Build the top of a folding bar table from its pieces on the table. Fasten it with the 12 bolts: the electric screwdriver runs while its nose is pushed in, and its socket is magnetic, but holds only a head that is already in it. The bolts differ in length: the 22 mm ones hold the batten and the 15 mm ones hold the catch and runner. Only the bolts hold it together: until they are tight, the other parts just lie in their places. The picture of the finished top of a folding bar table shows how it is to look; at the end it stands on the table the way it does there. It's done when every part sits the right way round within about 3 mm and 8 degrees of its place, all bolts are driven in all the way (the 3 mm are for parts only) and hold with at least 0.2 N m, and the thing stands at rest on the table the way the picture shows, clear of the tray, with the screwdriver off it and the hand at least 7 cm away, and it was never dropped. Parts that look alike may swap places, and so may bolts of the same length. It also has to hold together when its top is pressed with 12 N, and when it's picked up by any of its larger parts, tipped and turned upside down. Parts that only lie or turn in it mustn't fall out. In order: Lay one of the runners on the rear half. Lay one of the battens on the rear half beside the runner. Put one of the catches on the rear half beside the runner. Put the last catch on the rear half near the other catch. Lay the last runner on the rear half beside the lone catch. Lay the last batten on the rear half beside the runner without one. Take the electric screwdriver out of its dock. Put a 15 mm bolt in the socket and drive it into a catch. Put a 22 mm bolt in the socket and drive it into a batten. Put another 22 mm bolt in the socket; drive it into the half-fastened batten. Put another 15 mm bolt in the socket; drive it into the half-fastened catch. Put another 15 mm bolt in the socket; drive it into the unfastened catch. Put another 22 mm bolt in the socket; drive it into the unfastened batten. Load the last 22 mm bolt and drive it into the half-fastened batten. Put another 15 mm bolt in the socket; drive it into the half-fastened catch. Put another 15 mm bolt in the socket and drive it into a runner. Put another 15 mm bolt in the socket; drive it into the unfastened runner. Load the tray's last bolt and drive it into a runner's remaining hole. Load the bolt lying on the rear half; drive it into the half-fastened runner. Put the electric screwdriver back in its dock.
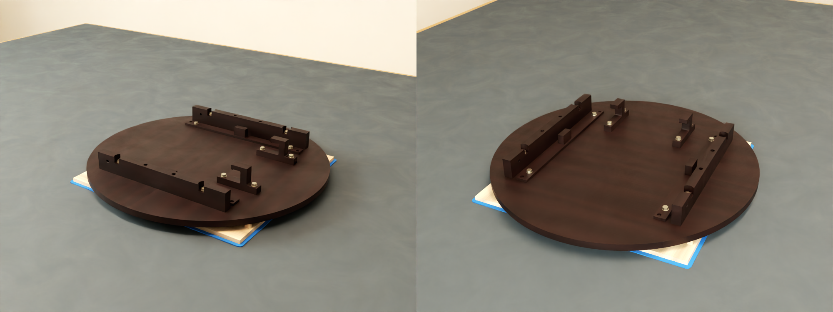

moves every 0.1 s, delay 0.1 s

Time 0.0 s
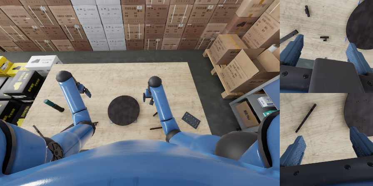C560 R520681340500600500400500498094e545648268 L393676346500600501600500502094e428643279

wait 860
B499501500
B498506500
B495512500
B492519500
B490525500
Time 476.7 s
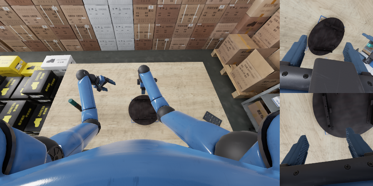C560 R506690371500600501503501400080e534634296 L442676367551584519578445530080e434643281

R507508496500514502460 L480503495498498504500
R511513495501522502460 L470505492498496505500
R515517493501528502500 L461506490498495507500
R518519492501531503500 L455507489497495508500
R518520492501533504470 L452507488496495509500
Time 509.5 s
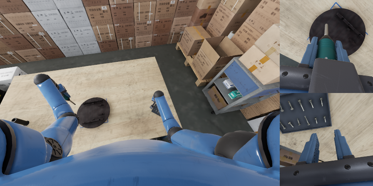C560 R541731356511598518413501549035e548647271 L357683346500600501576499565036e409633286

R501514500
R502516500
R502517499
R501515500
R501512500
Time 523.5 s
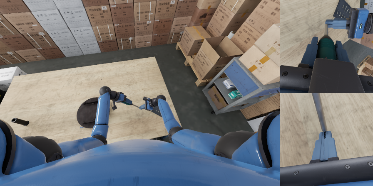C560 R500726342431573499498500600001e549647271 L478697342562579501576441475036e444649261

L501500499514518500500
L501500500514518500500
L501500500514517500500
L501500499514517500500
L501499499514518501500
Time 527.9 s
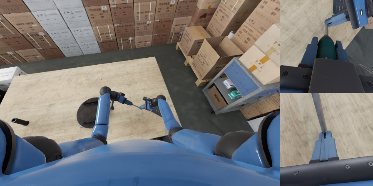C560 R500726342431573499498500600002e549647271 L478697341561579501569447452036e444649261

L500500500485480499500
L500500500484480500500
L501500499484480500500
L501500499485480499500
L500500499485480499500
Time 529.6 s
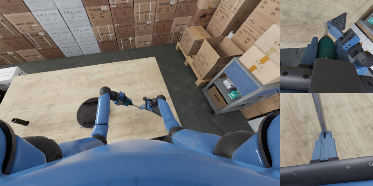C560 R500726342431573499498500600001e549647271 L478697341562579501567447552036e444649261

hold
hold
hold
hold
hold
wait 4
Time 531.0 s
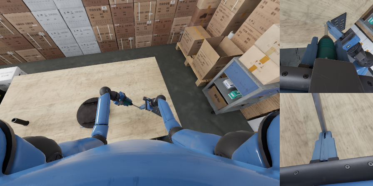C560 R500726342431573499498500600001e549647271 L478697341562579501567447552036e444649261

hold
hold
hold
hold
hold
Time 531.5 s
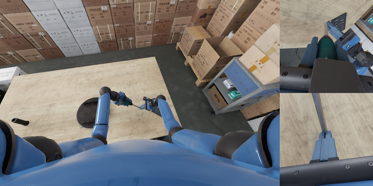C560 R500726342431573499498500600001e549647271 L478697341562579501567447552036e444649261

hold
L501500499
L499498499
L498496499
L497495500
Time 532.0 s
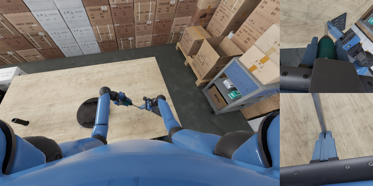C560 R500726342431572499498500600001e549647271 L478697341562579501567447552036e444649261

L497495500
hold
L499498500
hold
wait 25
L500499500501501500500
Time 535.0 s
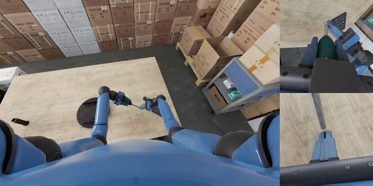C560 R500726342431572499498500600002e549647271 L477696341562579501567447551036e444649261

L501500500503504500500
L502501500504505500500
L502501500504505500500
L502501499504505500500
L502501500505506500500
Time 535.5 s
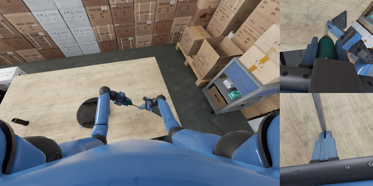C560 R500726342431572499498500600002e549647271 L478697341562579501571444543036e444649261

L501500500507509500500
L500499500511514500500
L500499499515518500500
L500499499515519500500
L501499500515519500500
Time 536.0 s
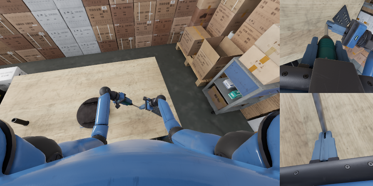C560 R500726342431572499498500600002e549647271 L478697341562579501578439508036e444649261

L501499500515519500500
L500499500515519500500
L500499499515519500500
L500499499515519500500
L500499499515519501500
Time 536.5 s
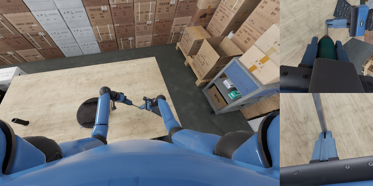C560 R500726342431572499498500600002e549647271 L478697341562579501573443462036e444649261

L501499499515519501500
L501498499515519500500
L501498500515519500500
L500499500515519500500
L500500499511514500500
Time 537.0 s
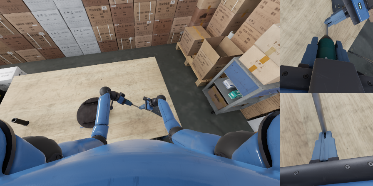C560 R500726342431572499498500600002e549647271 L478697341561579502555459427036e444649261

L501500499505506500500
hold
L501500500
hold
hold
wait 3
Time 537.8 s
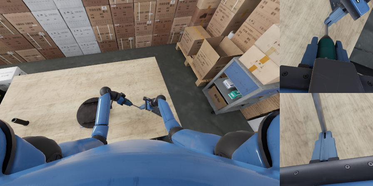C560 R500726342431573499498500600002e549647271 L478697341561579502548464420036e444649261

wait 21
L500499500498497499500
L500499500496495499500
L501500500496495500500
L501500499495493500500
L501500499490487499500
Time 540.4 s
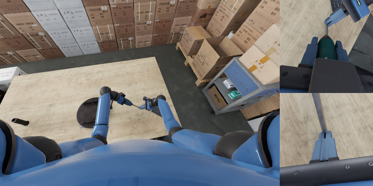C560 R500726342431573499498500600002e549647271 L478697341561579501555459427036e444649261

L501500500486482499500
L501500500485481499500
L501500500485480499500
L501500500484479499500
L501500500484480499500
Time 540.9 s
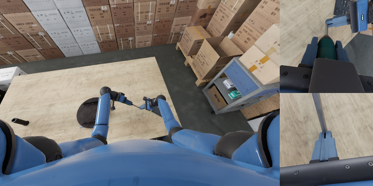C560 R500726342431573499498500600002e549647271 L478697342561579501574443464036e444649261

L500500500484480499500
L500500499484479499500
L501500499484479499500
L501500500485480499500
L501500500485480499500
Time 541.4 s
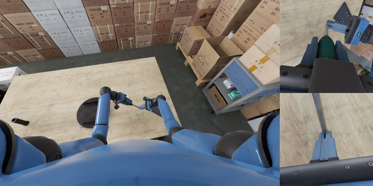C560 R500726342431573499498500600001e550647271 L478697342561579501579439508036e444649261

L500500500484479499500
L500500499484479499500
L501500499486482499500
L502500499492489499500
hold
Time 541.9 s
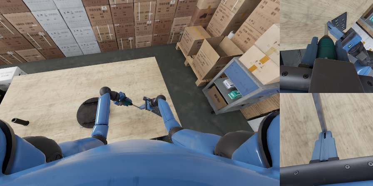C560 R500726342431573499498500600002e549647271 L478698341561579501568446550036e444649261

L502501500
hold
hold
hold
hold
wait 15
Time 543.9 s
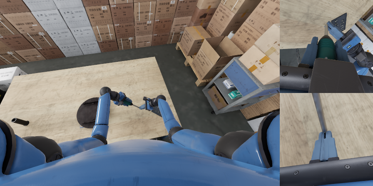C560 R500726342431573499498500600002e550647271 L478698342561579501567447551036e444649261

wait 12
R499499500500500501515 L501499499
R499499500500500501512
L501499499
hold
L500498500
L498496500
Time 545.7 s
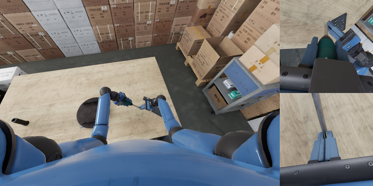C560 R500726342431572499498500600013e549647271 L478698341561579501567447551036e444649261

L494493500
R500500499 L489490500500500501500
R502501499500498499520 L480490502500500503500
R506502499501495496500 L470491503500500506500
R514504501502489491500 L460494506500500509500
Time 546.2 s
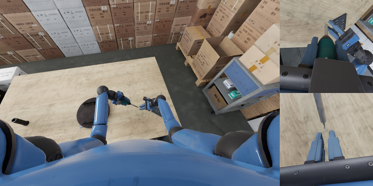C560 R500726342431573498497500600014e549647272 L473694342560580501568448551036e444649262

R522506502503482487500 L451498508500500512500
R531509502505475482500 L447501509499501514500
R540511503509469477500 L447502510499500514500
R544511506512466475500 L446501510500500514500
R544511506514466477500 L444501509500500514500
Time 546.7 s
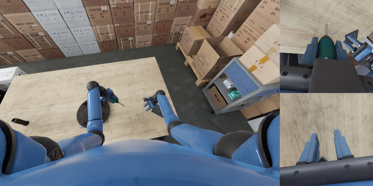C560 R517731343463592484453497588034e548644280 L444694346539592501579466552036e439647269

R539509507515469480500 L444500508500500515500
R533507507514473484500 L445500508500500515500
R525505506512479488500 L446500509500500514500
R517503504509486492500 L446501509500500514500
R509502502505492496500 L451502509500500513500
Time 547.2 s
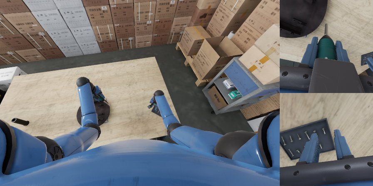C560 R535735347498600498417499555034e548647274 L414695352514599501585487552036e433644278

L461504508500500511500
R501500500 L473507506500500508500
L486508503
L495507501500500502500
L499505500
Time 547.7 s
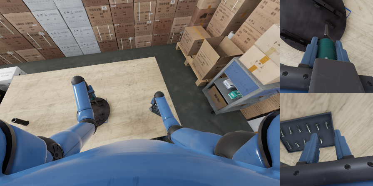C560 R536735347500600501414500551034e548647273 L399699355501600500586499552036e430642281

hold
L500500500
hold
hold
hold
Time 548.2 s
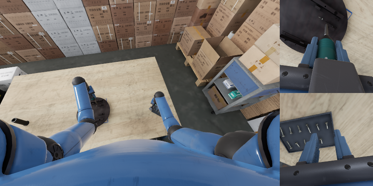C560 R536735347500600501414500551034e548647273 L399700355500600500586500552036e430642281

hold
hold
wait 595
R500500499500500500476
R500501499
R500502500
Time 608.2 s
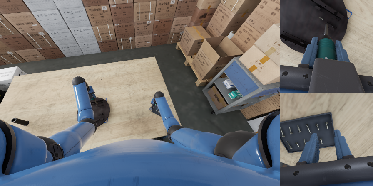C560 R536735347500600501414500551033e548647273 L399700355500600500586500552036e430642281

R500505500
R500508500
R500510499
R500510500
R500510500501501500500
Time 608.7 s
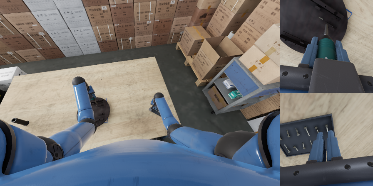C560 R536740347500600501414500551010e548646275 L399700355500600500586500552036e430642281

R500510500
R500507499
R500504500
hold
hold
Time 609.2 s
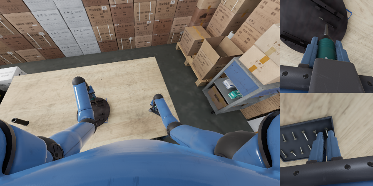C560 R536744347500600502415499552010e547645277 L399700355500600500586500552036e430642281

hold
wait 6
R501501499
R501502499
R500502500
R500503501
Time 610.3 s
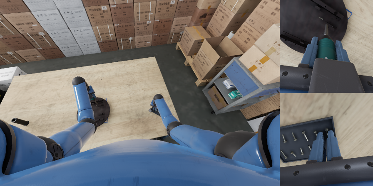C560 R536745347500600502415499552010e547645278 L399700355500600500586500552036e430642281

R500503500
R500502499
hold
R500501499500500500490
hold
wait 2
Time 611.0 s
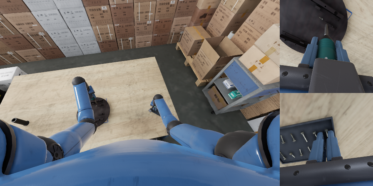C560 R536745347501600502415500552006e547645279 L399700355500600500586500552036e430642281

hold
hold
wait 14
R500500500 L501499500
R500498500 L507498499500500498500
R500494500 L515497497500500496500
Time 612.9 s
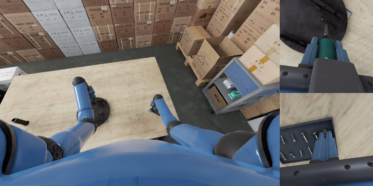C560 R536745347500600502415500552002e547645279 L399700355500600500586500552036e430642281

R500487499 L528495495500500493500
R499481498499502501500 L540494492500500490500
R494480497496506503500 L549493490500500488500
R488481495493511505500 L554493490500500486500
R478484494489518509500 L556493490500500485500
